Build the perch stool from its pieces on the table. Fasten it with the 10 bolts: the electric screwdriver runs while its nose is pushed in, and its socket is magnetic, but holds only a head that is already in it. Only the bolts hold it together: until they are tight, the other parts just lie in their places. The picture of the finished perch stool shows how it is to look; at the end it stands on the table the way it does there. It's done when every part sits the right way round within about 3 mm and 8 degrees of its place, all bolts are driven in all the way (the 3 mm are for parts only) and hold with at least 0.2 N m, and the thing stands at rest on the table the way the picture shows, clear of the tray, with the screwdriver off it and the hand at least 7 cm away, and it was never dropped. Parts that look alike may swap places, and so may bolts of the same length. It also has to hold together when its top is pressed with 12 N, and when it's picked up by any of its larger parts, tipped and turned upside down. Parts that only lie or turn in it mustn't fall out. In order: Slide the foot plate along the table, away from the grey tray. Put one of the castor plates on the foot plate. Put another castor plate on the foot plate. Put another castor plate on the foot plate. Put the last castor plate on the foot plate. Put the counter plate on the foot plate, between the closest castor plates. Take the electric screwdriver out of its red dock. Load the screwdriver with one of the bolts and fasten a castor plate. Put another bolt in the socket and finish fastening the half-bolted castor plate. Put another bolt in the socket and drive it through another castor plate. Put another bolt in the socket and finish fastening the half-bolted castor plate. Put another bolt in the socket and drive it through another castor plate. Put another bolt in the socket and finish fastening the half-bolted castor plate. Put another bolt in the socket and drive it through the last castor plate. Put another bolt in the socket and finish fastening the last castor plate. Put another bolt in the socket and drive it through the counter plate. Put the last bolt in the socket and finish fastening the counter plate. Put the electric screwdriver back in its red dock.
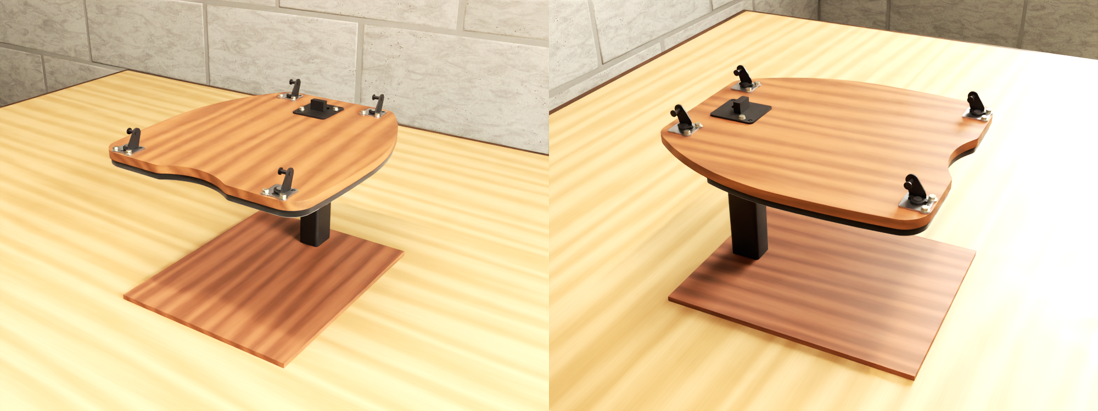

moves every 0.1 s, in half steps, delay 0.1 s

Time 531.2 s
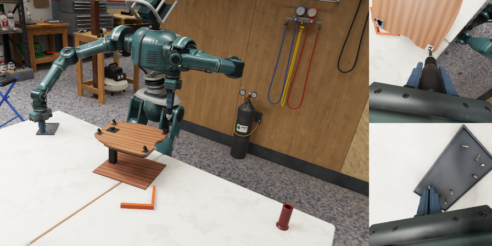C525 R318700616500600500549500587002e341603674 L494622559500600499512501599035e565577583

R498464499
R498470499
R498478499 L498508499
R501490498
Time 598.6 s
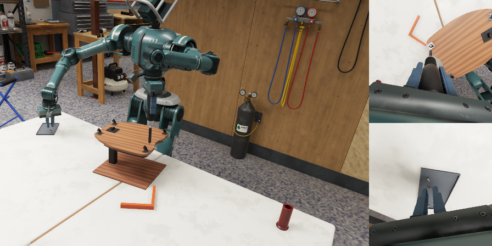C525 R328693621486597520417500444012e342605676 L477612515501600499462501592035e533570564

hold
hold
hold
hold
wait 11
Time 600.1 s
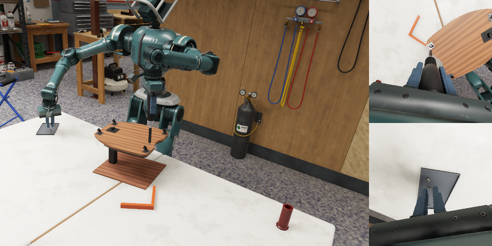C525 R328693621486597520417500444012e342605676 L477612515501600499462501592035e533570564

hold
hold
hold
hold
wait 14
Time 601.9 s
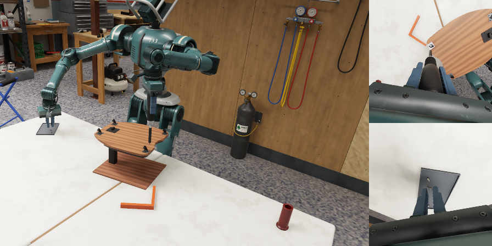C525 R328693621486597520417500444012e342605676 L477612515501600499462501592035e533570564

hold
hold
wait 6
L502502501
L502506501
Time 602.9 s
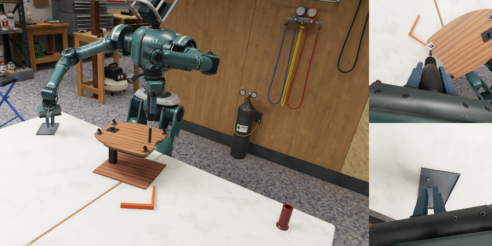C525 R328693621486597520417500444012e342605676 L477612515501600499462501592035e533570564

L502512501
L501516498
L502518497
L502518497
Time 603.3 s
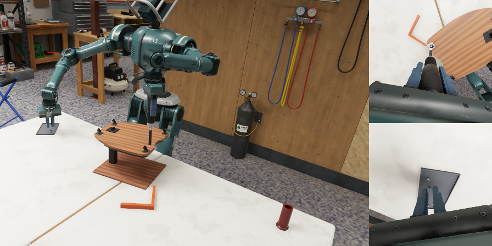C525 R328693621486597520417500444012e342605676 L478615514501600499462501592035e533571564

L501518498
L501514498
L500510500
L497506501
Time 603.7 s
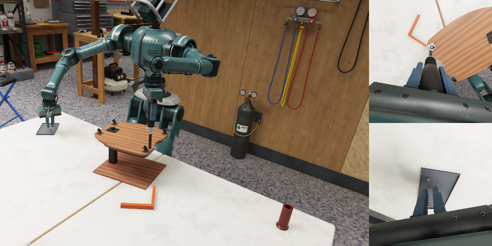C525 R328693621486597520417500444012e342605676 L478619514501600499462501592035e534573564

L494502503
L494500503
L496500500
L499500497
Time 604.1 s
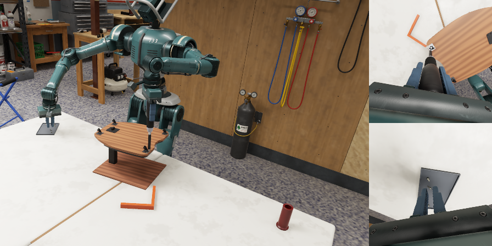C525 R327693621486597520417500444012e342605676 L477620514501600499462501592035e533573564

L504498497
L504498500
L503498502
L500498504
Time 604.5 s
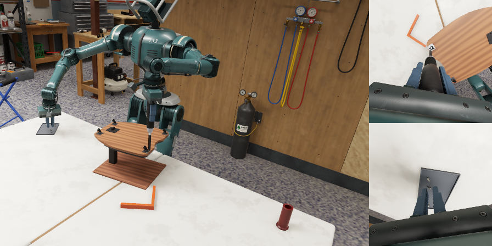C525 R327693621486597520417500444012e342605676 L477620514500600499462501592035e533573564

L499500502
L498500499
L498500499
hold
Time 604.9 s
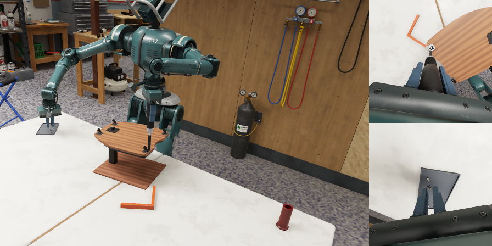C525 R328693621486597520417500444012e342605676 L477620514501600499462501592035e534574564

hold
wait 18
L500500500
R500506500 L500504500
R500514500 L500508500
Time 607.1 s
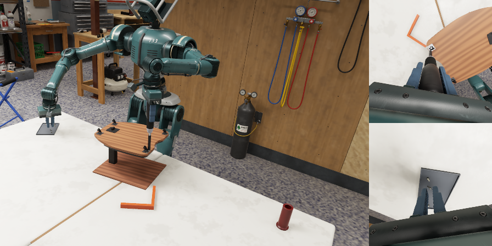C525 R327693621486597520417500444012e342605676 L477621514501600499462501592035e533574564

R500522500 L500510500
R499526502 L500514500
R499528502
R500524500
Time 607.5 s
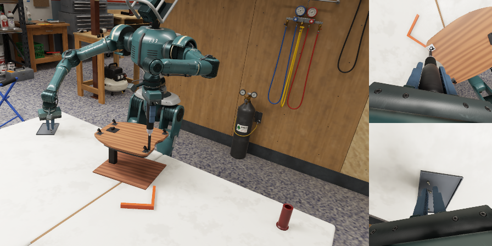C525 R327698621486597520417500444012e343607675 L477621514501600499462501592035e533574564

R501518498
R500512500
R500508500
hold
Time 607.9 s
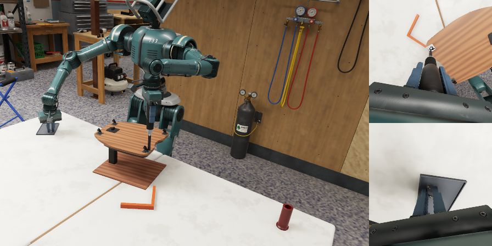C525 R327701621486597520417500444012e344609674 L477621514501600499462501592035e533574564

R500504500500500500488
L498510499
hold
hold
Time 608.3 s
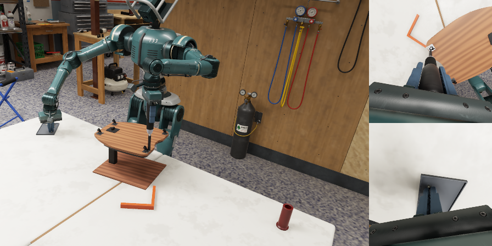C525 R328701621486597520417500444002e344609674 L477622514501600499462501592035e533574564

hold
hold
L501510498
hold
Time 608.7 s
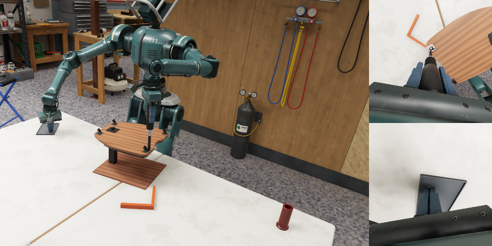C525 R327701621486597520417500444002e344609674 L477622514501600499462501592035e533574564

hold
L500510500
R500496500
R498482499
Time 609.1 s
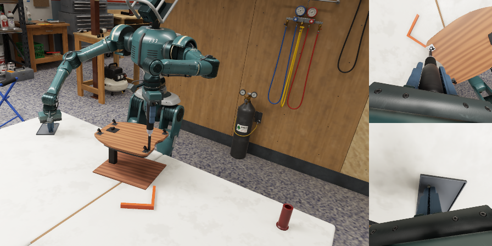C525 R327701621486597520417500444002e344609674 L477622514501600499462501592035e533574564

R498470499
R500464500 L500510500
R501466498
R501474498
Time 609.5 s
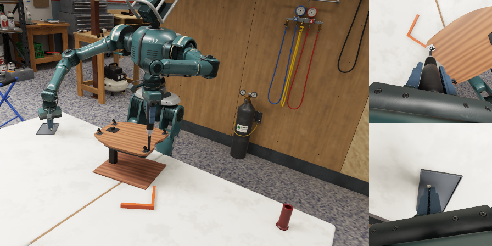C525 R327695621486597520417499444002e343606676 L477622514501600499462502592035e533574564

R500484500
hold
hold
hold
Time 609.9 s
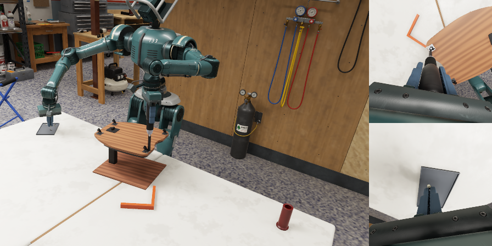C525 R327692621486597520417500444002e341604677 L477622514501600499462502592035e533574564

L500510500
hold
hold
hold
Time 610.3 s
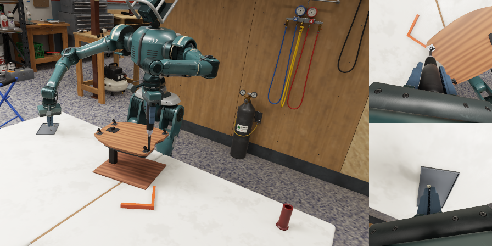C525 R327692621486597520417500444002e341604677 L477622514501600499462502592035e533574564

hold
L500510500
hold
hold
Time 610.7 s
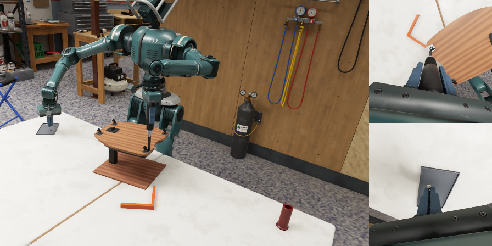C525 R327692621486597520417500444002e341604677 L477622514501600499461502592035e533574564

hold
hold
L501508498
hold
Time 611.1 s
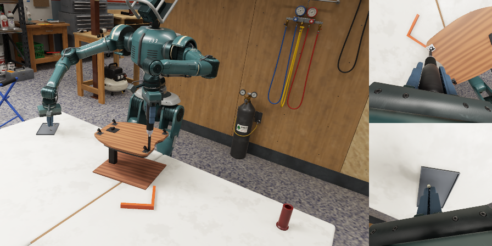C525 R327692621486597520417500444002e341604677 L477622514501600499462502592035e533574564

hold
L500510500
L499510502
hold
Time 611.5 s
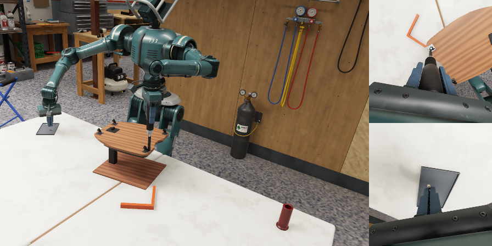C525 R327692621486597520417500444002e341604677 L477622514501600499462501592035e533574564

L500502500
L500490500
L497478501
L498462503
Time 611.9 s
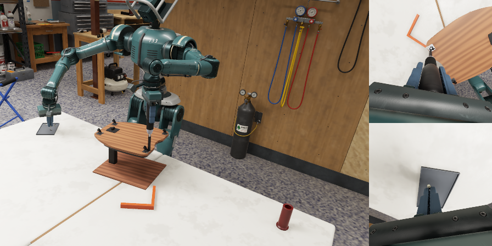C525 R327692621486597520417500444002e341604677 L477622514501600499462501592035e533574564

L498454503
L499464502
L499474497
L501478498
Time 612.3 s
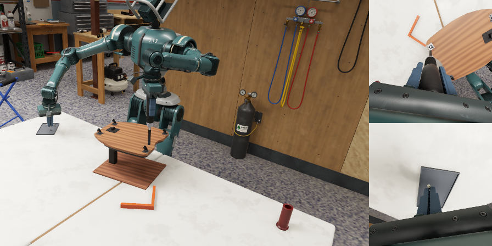C525 R327692621486597520417500444002e341604677 L477614515501600499462501592035e533572564

L502484501
hold
hold
hold
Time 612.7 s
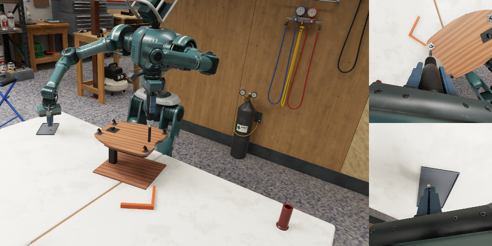C525 R327692621486597520417500444002e341604677 L477611514501600499462501592035e532570564

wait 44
R507496495498498495500 L488496509
R517490489494496490500 L474494522500498500500
R529484484491494483500 L458490538500496500500
R541480479489492478500 L446484552500494500500
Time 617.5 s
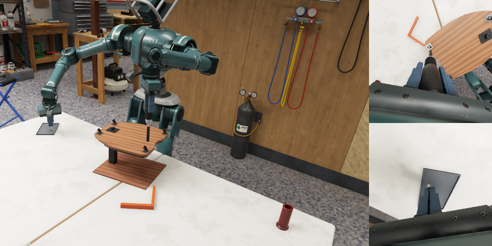C525 R329691620489598518418502443002e341604677 L474611516501600499461501592035e532570563

R554476473485490473500 L432478561500494500500
R567472466483490470500 L426474564500494500500e464482494
R573468463480488466500 L423474569500494500500
R574466461478486465500 L423476572500492500500
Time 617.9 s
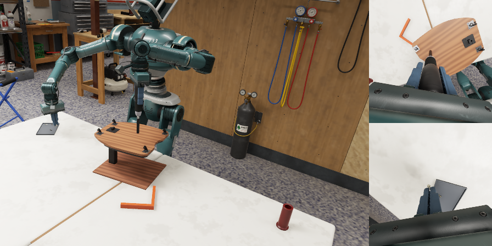C525 R340686614506599508423510437002e340603680 L461608528501600499457501590035e526569562

R574466461476486464500 L423480572500492500500
R574466461476488466500 L423484572500492500500
R571464462475488468500 L423492572502492501500
R571462462475488468500 L423498572502494501500
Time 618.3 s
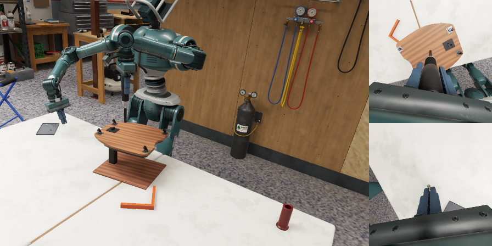C525 R356679606530595494433517428002e340604682 L445604543501600499452502588035e516566561

R571462464475488468500 L424506570500494500500
R572460465472490468500 L423510572500492500500
R571460466471490470500 L423514572500492500500
R571460464471490470500 L423516572500494500500
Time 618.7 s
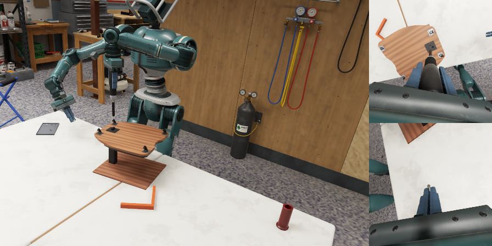C525 R371671599552583480444517419002e341608683 L429605558501600499448502585035e502565561

R568462464470492472500 L423518569500494500500
R563464469472494476500 L424518567500492500500
R557468475476494477500 L428518563499492502500
R552472476477496480500 L434516557499494502500
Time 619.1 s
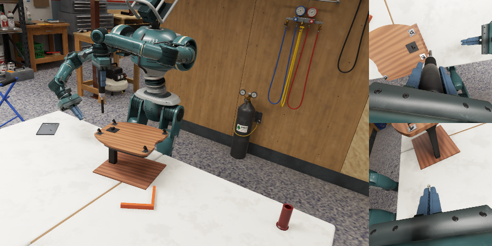C525 R385663592569565469451509413002e344613683 L412609572502600499443502582035e485566565

R541478479480498482500 L444514547502496501500
R534480484484498487500 L455510539502496501500
R524484486487498490500e507508495 L467508530499496502500
R519488490490498492500 L476506523
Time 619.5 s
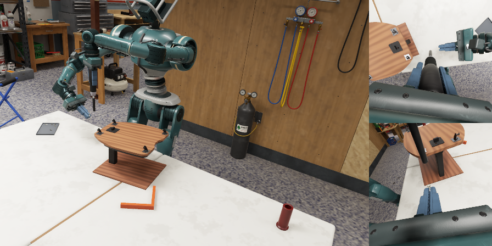C525 R394658587577551462454503411002e347617682 L400612583501600500440501580035e473567570

R512494495 L485504515500498500500
R505498498
hold
hold
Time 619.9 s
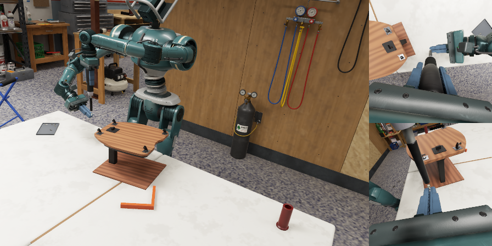C525 R397656586579547461455501411002e347618682 L396614586501600499439501579035e469567572

hold
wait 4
R500500500498500499500
hold
hold
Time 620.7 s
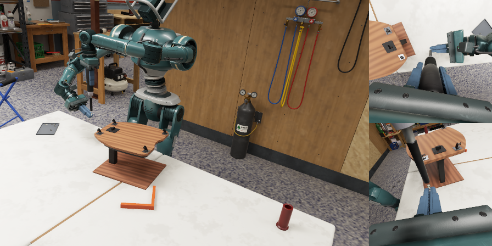C525 R397656586579546460455500411002e347618682 L396613586501600499439501579035e470567572

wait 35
L500502500
L503504499
L503508499
L503508499
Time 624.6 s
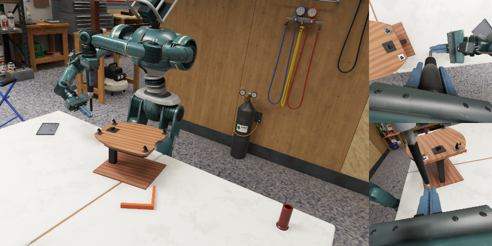C525 R397656586579546460455500411002e347618682 L397614586501600499439501579035e470567572

L503510499
L503508499
L502508501
L499506502
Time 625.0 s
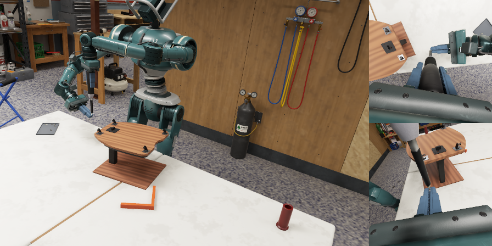C525 R397656586579546460455500411002e347618682 L397616585501600499439501579035e470568571

L496504500
R500498500 L494500499
L498500499
L501498498
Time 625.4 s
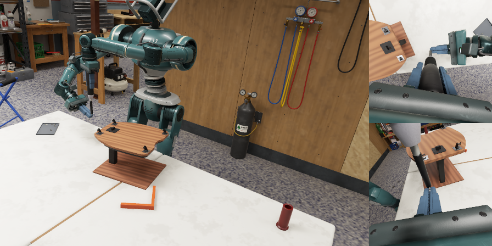C525 R397656586579546460455500411002e347618682 L397617585501600499439501579035e470569571

L504498497
L504498500
L503500504
hold
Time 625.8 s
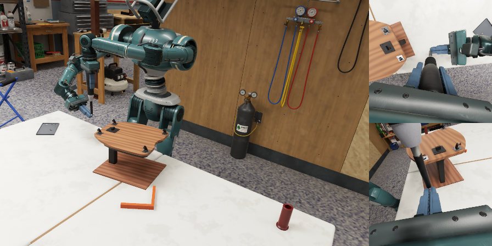C525 R397656586579546460455500411002e347618682 L397617585501600500439501579035e470569571

L500500500
hold
L501500498
hold
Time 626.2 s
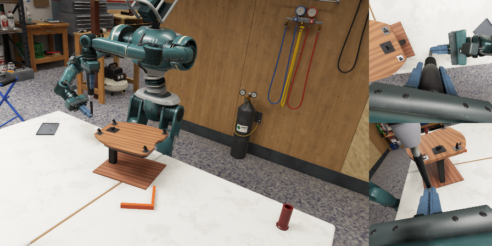C525 R397656586579546460455500411002e347618682 L397618586501600499439501579035e470569571

hold
hold
hold
hold
hold
hold
L500500500
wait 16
R500500500500500500515
R500500500500500500510
hold
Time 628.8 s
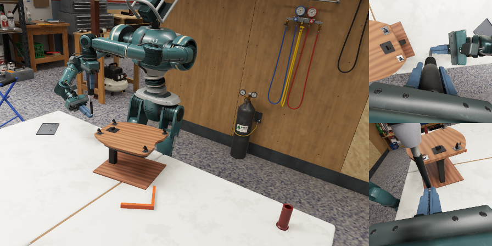C525 R397656586579546460455500411005e347618682 L397618585501600499439501579035e470569571

hold
R493496505 L500494500
R480488512 L500488500
R461488522507504499500 L502480501
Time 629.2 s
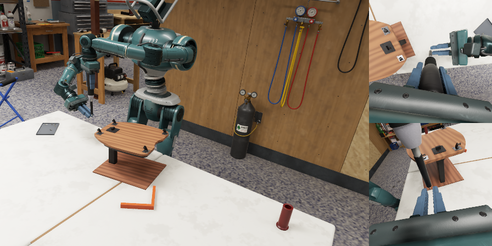C525 R396655586579546460455500411012e347618682 L397618585501600499439501579035e470569571

R440498531526514498500 L505474498
R426514539545526497500 L512470495
R427528542560536499500 L517470489
R432540540569544499500 L525470484
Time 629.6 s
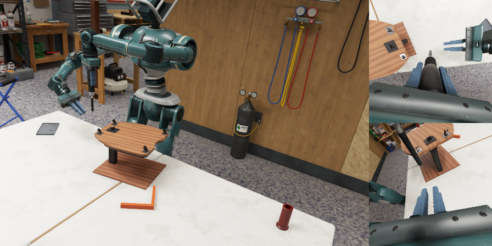C525 R383656593575555462444520420012e343613687 L399613585501600499439501579035e471567571

R439544535571550500500 L532470483
R442548534568554501500 L537472482
R446546536565558502500 L543476480
R446542536562562504500 L547482478
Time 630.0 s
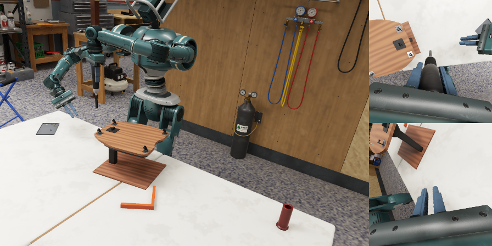C525 R370666600561572469422550463012e340607690 L405607581501600499439501579035e477564568

R443538532560566508500 L549488474
R442536530557568509500 L549496474
R442536530551570510500 L548504476
R444536531548572513500 L544510479
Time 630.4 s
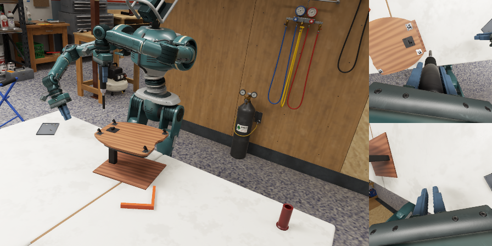C525 R358674607544587477416549525012e338602691 L416605576501600499439501579035e487564564

R444538531545574514500 L538512480
R443538532540576515500 L533514482e537504491
R441540536534576517500 L529514482
R440536538531576519500 L527512485
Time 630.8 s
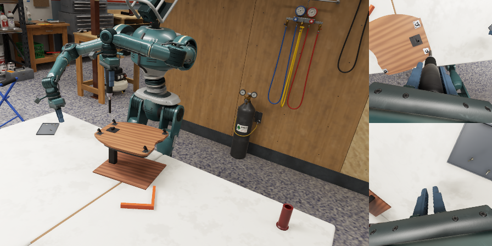C525 R346682614525596487441526576012e338600690 L423608572501600499439501579035e496566562

R443536537526572519500 L523512488
R447534534521564521500 L519510490
R453532531515552518500 L517508491
R459528525511542513500 L514506492
